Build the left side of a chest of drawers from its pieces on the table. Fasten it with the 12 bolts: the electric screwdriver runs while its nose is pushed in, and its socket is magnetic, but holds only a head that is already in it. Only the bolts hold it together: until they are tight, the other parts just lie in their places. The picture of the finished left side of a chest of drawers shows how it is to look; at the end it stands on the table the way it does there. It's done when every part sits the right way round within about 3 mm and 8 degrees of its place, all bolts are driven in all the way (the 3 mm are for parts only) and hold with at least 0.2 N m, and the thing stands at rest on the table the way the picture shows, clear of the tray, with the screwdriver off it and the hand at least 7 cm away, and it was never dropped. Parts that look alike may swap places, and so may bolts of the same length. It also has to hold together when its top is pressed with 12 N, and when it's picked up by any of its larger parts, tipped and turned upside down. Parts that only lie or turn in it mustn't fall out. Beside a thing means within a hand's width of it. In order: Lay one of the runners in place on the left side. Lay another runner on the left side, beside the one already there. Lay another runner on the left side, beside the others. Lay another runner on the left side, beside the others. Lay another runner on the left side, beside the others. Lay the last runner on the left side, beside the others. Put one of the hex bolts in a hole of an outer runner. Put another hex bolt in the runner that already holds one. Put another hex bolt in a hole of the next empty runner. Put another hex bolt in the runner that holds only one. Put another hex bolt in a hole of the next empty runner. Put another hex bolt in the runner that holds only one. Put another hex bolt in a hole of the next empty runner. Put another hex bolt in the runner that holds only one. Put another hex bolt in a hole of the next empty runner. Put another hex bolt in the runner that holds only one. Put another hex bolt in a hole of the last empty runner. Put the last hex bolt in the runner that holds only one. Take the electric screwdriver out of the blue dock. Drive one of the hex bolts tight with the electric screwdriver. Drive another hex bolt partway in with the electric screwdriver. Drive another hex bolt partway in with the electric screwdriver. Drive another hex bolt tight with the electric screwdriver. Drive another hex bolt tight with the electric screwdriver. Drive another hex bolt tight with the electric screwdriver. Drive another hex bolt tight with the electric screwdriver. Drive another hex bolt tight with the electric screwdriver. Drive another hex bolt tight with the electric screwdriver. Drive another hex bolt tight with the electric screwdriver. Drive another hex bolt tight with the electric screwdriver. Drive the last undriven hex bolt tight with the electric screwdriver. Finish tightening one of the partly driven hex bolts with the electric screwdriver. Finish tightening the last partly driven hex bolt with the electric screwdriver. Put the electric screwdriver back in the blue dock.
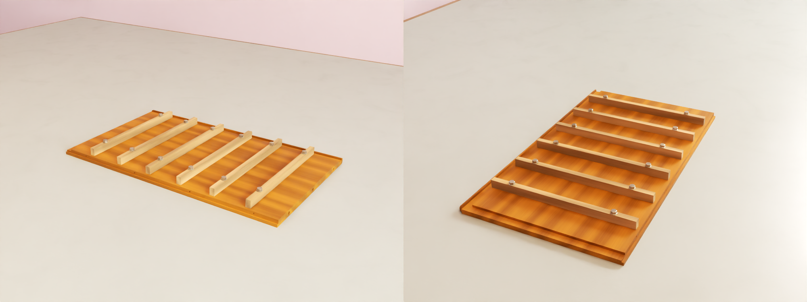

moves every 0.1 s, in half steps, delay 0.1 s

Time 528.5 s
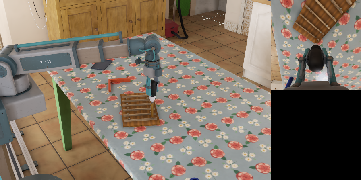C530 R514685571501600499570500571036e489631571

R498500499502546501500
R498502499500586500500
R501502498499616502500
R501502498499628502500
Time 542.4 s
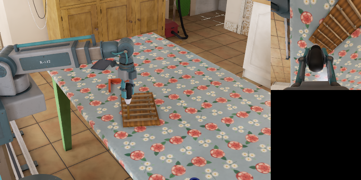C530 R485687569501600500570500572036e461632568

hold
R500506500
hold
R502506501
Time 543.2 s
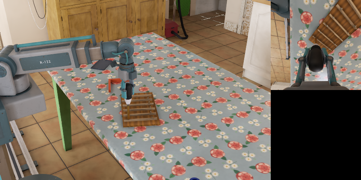C530 R485687569500600500570500572036e461633568

hold
hold
hold
hold
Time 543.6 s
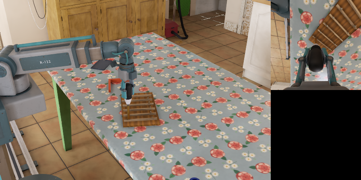C530 R485687569500600500570500572036e461633568

hold
hold
hold
hold
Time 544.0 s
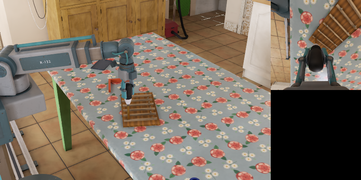C530 R485687569500600500570500572036e461633568

hold
hold
hold
hold
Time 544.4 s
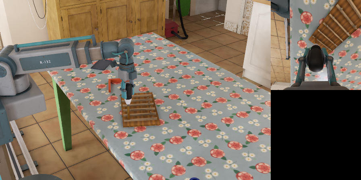C530 R485687569500600500570500572036e461633568

hold
hold
hold
hold
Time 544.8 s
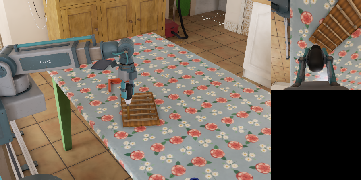C530 R485687569500600500570500572036e461633568

hold
hold
hold
hold
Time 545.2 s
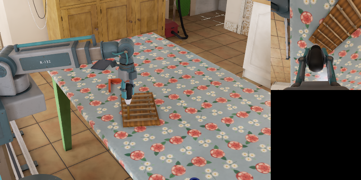C530 R485687569500600500570500572036e461633568

hold
hold
hold
hold
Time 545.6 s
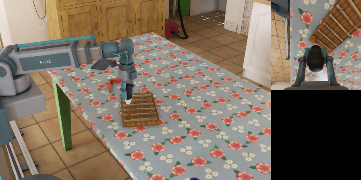C530 R485687569500600500570500572036e461633568

hold
hold
hold
R500506500
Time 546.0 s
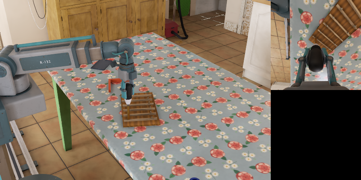C530 R485687569500600500570500572036e461633568

hold
R500508500
R500510500
R500512500
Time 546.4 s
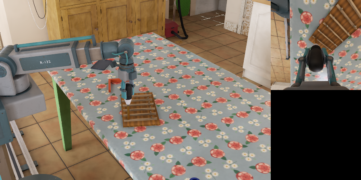C530 R485688569501600500570500572036e461633568

R499512502
R500512503
R502514501
R502516501
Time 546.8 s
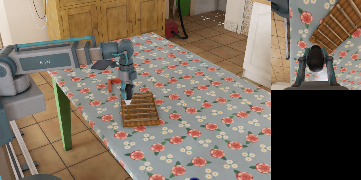C530 R485688569501600500570500572036e460634569

R500518500
R500520500
R500522500
hold
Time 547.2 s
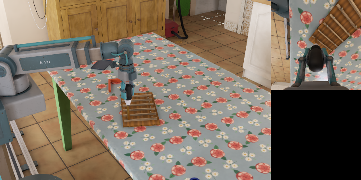C530 R485688569501600500570500572036e461634569

R502524501
hold
hold
hold
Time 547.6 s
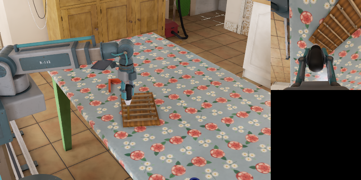C530 R485689569501600500570500572036e461634569

hold
hold
hold
hold
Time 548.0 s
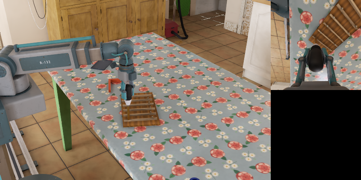C530 R485689569501600500570500572036e461634569

hold
hold
hold
hold
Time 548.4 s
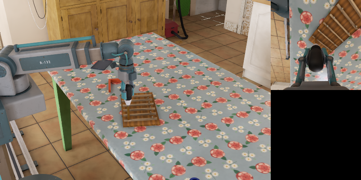C530 R485689569501600500570500572036e461634569

hold
hold
hold
hold
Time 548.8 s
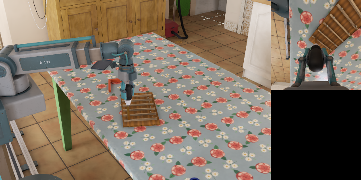C530 R485689569501600500570500572036e461634569

hold
hold
hold
hold
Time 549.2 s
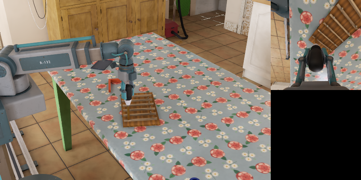C530 R485689569501600500570500572036e461634569

hold
hold
hold
hold
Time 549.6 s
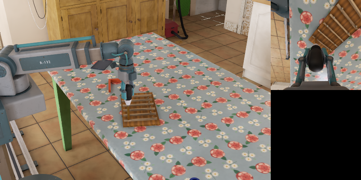C530 R485689569501600500570500572036e461634569

hold
hold
hold
hold
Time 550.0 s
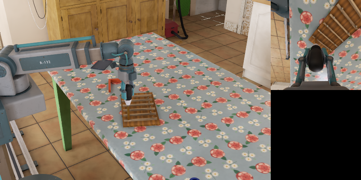C530 R485689569501600500570500572036e461634569

hold
hold
hold
hold
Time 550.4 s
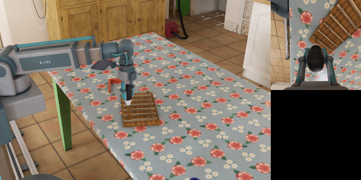C530 R485689569501600500570500572036e461634569

hold
R500520500
R500512500
R500502500
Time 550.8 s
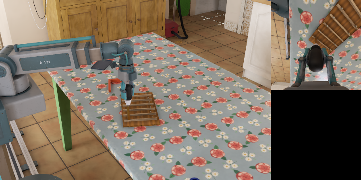C530 R485689569501600500570500572036e461634569

R502498501499500502500
R501496506496500502500
R502498511490500503500
R505502518486500502500
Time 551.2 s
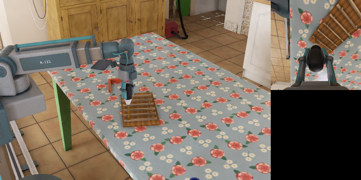C530 R486688569500600499570501572036e461633569

R506502526479500505500
R508504530475500507500
R512504535470500508500
R512506538468500507500
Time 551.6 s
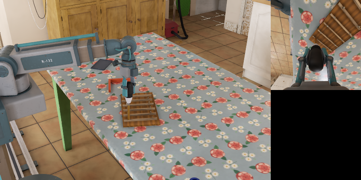C530 R487688574497599487569512571036e463633577

R513508541467500509500
R511510540468500507500
R511510537471500506500
R507508532474500506500
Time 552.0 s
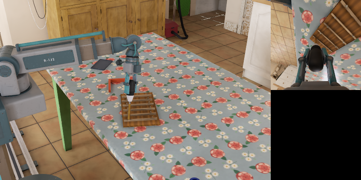C530 R489689580492595468569528567036e468636591

R506502523480500503500
R503494517
R500474507500500500500
R499458502511500498500
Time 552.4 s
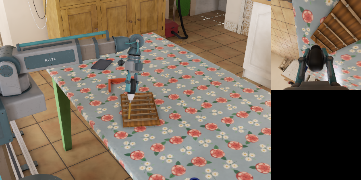C530 R489690584490591459568536564036e471639600

R498454496522500496500
R497460490530500492500
R498472489536500491500
R498482489537500489500
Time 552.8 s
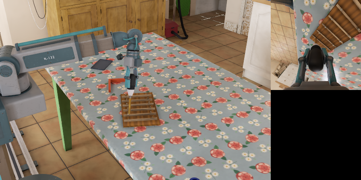C530 R489683583493595471569526568036e470632595

R498490489536500491500
R497496490530500492500
R497502493526500494500
R499508494521500495500
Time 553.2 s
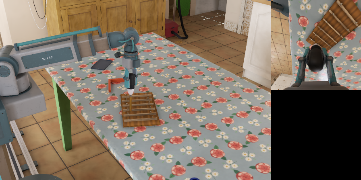C530 R489681581498599490570509571036e466628584

R501514496515500496500
R500516497510500497500
R498512499
R498506499503500500500
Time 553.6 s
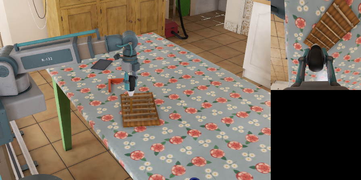C530 R489684581500600499570501572036e464629579

hold
hold
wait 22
R496498499
R484498498
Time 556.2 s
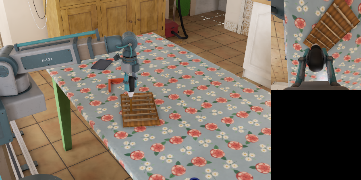C530 R489684581500600500570500572036e464630578

R476498496
R475500494
R482500495
R491502496
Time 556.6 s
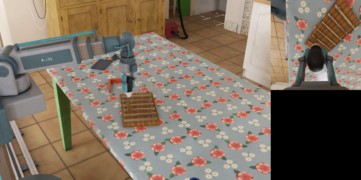C530 R486684580500600500570500572036e461630578

R497502498
R498502499
R500502500
R500502500
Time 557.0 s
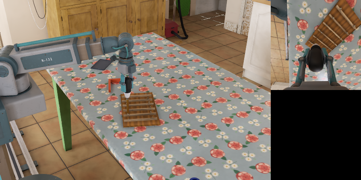C530 R484685580500600500570500572036e460631577

R500502500500516500500
R500502500500554500500
R500500500500594500500
R500498500499620502500
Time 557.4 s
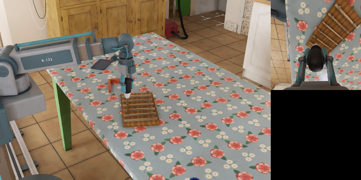C530 R484686580500600500576500564036e460631577

R500498500499630502500
R500498500499632502500
R498498499500616500500
R498498499500578500500
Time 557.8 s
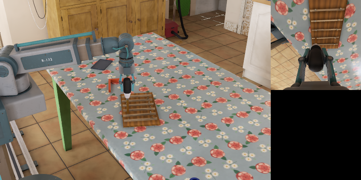C530 R484686580499600500600501499036e460631577

R498498499500524500500
R500498500500458500500
R500500500500410500500
R500498500501382498500
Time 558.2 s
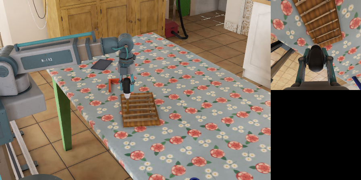C530 R484686580499600500597501475036e460631577

R500498500501372498500
R500498500501368498500
R500498500500382500500
R500498500500422500500
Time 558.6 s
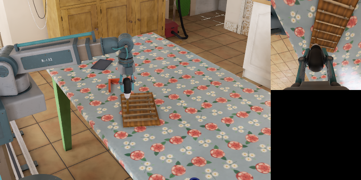C530 R484686580500600500590500544036e460631577

hold
R500498500500486500500
hold
hold
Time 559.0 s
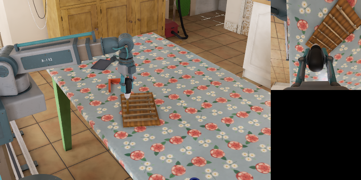C530 R484686580500600500570500571036e460631577

hold
hold
hold
R502496501
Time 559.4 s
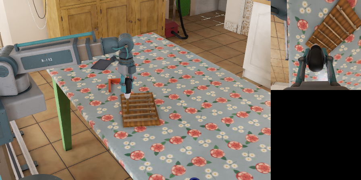C530 R484686580500600500570500572036e460631577

hold
R503496502
R502498501
R499500502
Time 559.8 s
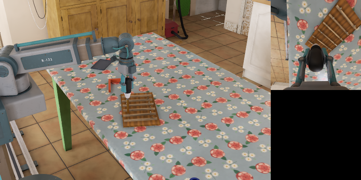C530 R485685580500600500570500572036e460631577

R499502502
R499502502
R500504500
R498506499
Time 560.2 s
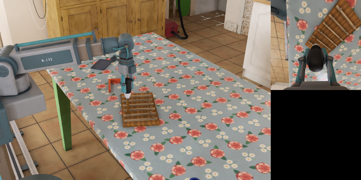C530 R485686580500600500570500572036e460632578

R498508499
hold
R500508500
hold
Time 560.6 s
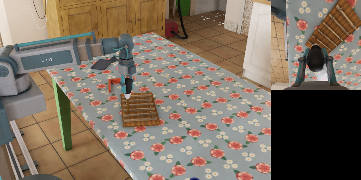C530 R485686580500600500570500572036e460632577

hold
hold
R500506500
hold
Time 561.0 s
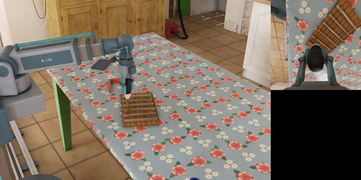C530 R485687580500600500570500572036e460632577

hold
hold
R500506500
hold
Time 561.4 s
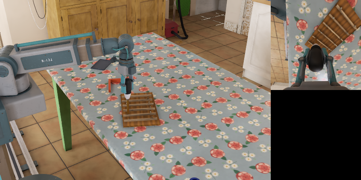C530 R485687580500600500570500572036e460632577

hold
R500506500
hold
hold
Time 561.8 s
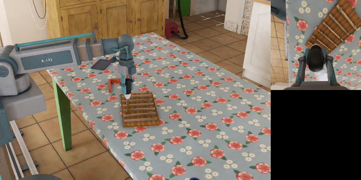C530 R485687580500600500570500572036e460632578

hold
R500506500
hold
hold
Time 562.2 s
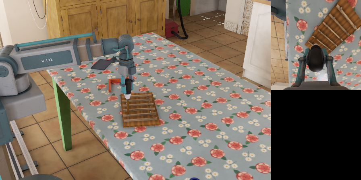C530 R485687580500600500570500572036e460633578

hold
hold
hold
hold
